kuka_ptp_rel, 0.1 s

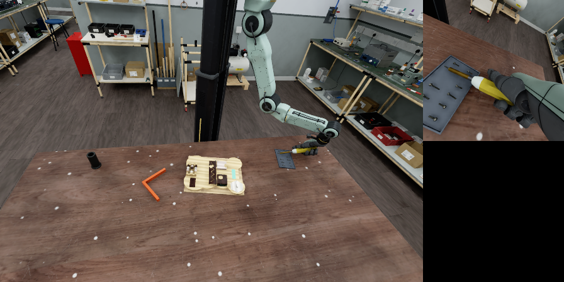R joints 7 21 74 11 -102 -113, 569 -57 766, 10 -40 -91, -29 86 -41, 0, tips 80 115 95, 28 41 85, 6 39 69, -16 37 60. Torso joints 686. Base. Camera 347 -1039 1592, -28 68 -68, 89 45 9

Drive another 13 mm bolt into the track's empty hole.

PTP_REL {A1 0.15, A2 -0.25, A3 0.36, A4 -0.01, A5 -0.13, A6 -0.13}
